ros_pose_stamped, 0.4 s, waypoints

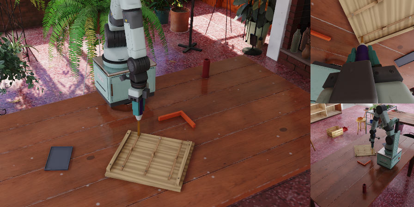R 312 -79 153, 1 -1 -100, 56 -83 1, 35. Camera 1553 -698 1068, -73 42 -54, 48 88 2
pose: {position: {x: 0.3124, y: -0.0787, z: 0.1526}, orientation: {x: 0.957, y: 0.291, z: 0.001, w: 0.005}}
gripper: {position: 0.0354}

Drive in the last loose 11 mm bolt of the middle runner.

pose: {position: {x: 0.3125, y: -0.0788, z: 0.1568}, orientation: {x: 0.957, y: 0.290, z: 0.001, w: 0.004}}
gripper: {position: 0.0255}
